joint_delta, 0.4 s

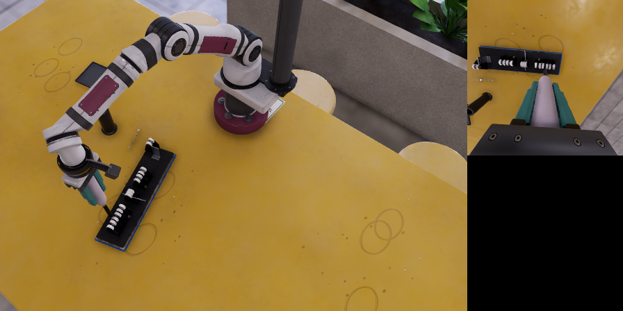R joints 4 46 62 -26 87 44, 509 -40 942, -1 -1 -100, 96 29 -1, 29. Camera 673 495 1875, -41 -32 -85, -62 79 0

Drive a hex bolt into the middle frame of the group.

R498506539525440524471
